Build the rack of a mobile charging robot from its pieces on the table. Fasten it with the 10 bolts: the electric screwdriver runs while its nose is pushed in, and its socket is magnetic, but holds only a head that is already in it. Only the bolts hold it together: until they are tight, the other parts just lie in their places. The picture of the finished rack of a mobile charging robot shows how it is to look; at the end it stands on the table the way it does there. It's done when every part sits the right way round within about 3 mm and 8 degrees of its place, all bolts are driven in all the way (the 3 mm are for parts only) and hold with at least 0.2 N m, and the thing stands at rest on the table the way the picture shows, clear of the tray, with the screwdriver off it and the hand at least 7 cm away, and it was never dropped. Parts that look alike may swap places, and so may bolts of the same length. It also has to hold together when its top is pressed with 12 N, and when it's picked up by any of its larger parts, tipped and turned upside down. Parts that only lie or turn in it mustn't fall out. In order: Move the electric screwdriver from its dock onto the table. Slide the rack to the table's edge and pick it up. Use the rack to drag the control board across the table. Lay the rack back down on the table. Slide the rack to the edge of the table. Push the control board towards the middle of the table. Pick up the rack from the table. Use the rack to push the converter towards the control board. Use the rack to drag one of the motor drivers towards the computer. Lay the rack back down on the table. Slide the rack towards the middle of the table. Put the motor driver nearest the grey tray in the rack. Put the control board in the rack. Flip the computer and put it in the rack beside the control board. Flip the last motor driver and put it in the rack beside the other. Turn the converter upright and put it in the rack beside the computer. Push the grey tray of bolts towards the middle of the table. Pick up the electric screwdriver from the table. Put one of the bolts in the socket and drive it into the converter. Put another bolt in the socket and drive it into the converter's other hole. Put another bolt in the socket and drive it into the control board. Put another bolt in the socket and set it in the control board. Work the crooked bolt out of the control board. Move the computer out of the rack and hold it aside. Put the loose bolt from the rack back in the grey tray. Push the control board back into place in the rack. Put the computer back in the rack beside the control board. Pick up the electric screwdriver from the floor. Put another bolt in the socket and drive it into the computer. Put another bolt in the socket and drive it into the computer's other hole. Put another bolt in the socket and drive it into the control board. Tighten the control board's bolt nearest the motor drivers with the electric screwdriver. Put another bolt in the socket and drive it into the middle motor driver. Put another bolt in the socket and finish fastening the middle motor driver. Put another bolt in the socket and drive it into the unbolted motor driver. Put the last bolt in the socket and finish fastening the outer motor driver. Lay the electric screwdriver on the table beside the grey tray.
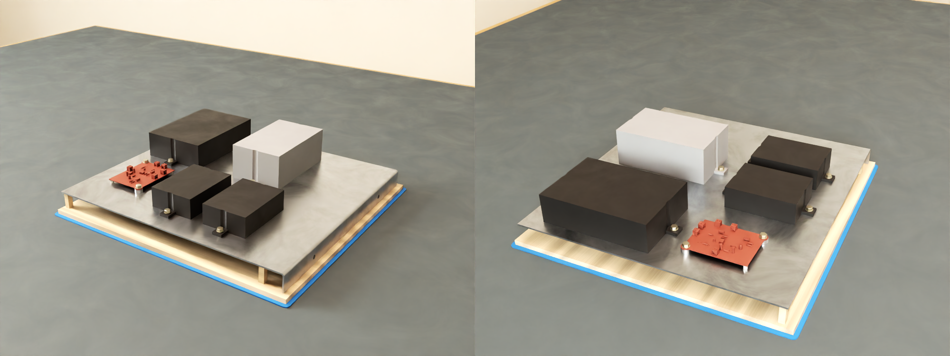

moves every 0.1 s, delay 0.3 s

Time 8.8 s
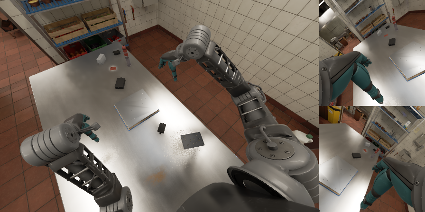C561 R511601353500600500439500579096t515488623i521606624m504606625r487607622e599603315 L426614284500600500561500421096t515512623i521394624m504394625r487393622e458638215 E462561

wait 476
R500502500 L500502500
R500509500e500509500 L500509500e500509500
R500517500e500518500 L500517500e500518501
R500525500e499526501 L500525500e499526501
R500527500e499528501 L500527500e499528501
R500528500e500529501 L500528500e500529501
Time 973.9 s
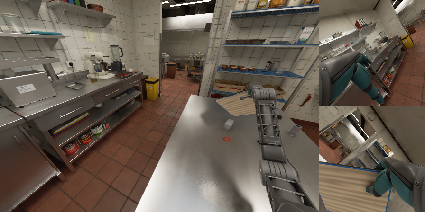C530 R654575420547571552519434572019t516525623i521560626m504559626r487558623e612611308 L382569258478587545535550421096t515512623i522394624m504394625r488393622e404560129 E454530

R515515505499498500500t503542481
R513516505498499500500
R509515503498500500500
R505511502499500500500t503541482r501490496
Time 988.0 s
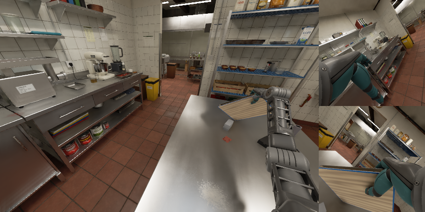C530 R665587425522587543524452585023t515521625i521558625m504559625r488558622e615597312 L382569258478587545535550421096t515512623i522394624m504394625r488393622e403560128 E454530

R500516501t499506499i501500500r500499500
hold
hold
Rt500506499i499500500
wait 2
Rt500510499i500497500m500499500r500499499
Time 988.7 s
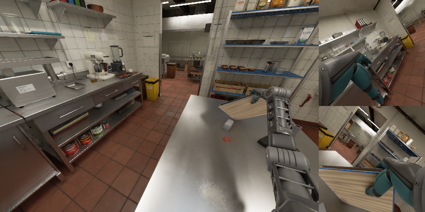C530 R666587425522587543524452585023t515520625i522558625m504558625r488557622e615596312 L382569258478587545535550421096t515512623i522394624m504394625r488393622e403560128 E454530

R500514500t502524494i500490496m500495498r500497499
R500512500t504539486i499482492m501491496r501495498
Rt505547479i499477488m501489494r501494498
hold
Rt505547478i500476488m500488494
Rm500489495r500495498
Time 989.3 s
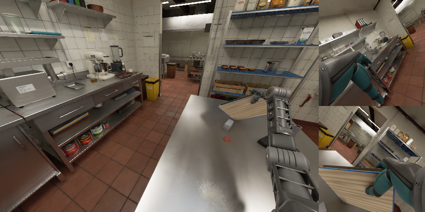C530 R666587425522588543524453585020t515522624i521557625m504557624r488556621e615597312 L382569258478587545535550421096t515512623i522394624m504394625r488393622e403560128 E454530

Ri500475488
hold
Rt504546479r501495498
hold
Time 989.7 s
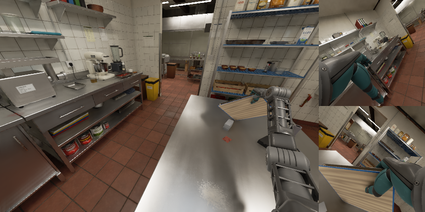C530 R666587425522588543524453585018t516523624i520557625m504556624r488555621e615596312 L382569258478587545535550421096t515512623i522394624m504394625r488393622e403560128 E454530

Rt503547478
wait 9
Rt502547478
hold
hold
hold
hold
hold
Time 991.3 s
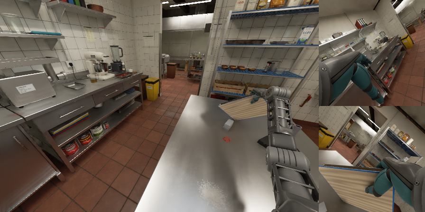C530 R665587425522588543524453585018t516523624i520557625m504556624r488555621e615596312 L382569258478587545535550421096t515512623i522394624m504394625r488393622e403560128 E454530

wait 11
Rt502546478
hold
hold
hold
Rt501546479
hold
hold
hold
hold
hold
hold
hold
hold
hold
Re495502504
Re492504507
Re489504509
Re488505510
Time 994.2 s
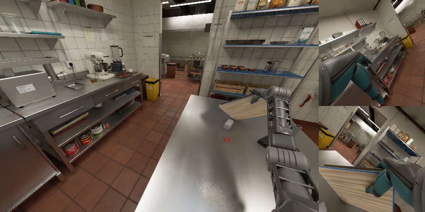C530 R665587425522588543524453585018t515523624i520556625m504556624r488555621e615596312 L382569258478587545535550421096t515512623i522394624m504394625r488393622e404560128 E454530

Re487505510
Re487505510
Re487505510
Re487505510
Re487505510
Re487505510
Re487505510
Re487505510
Re487505510
Re487505510
hold
R499512501
B499500500
R499511502 B498499500
R498511502i499475487 B497499500
R498511503 B496499501
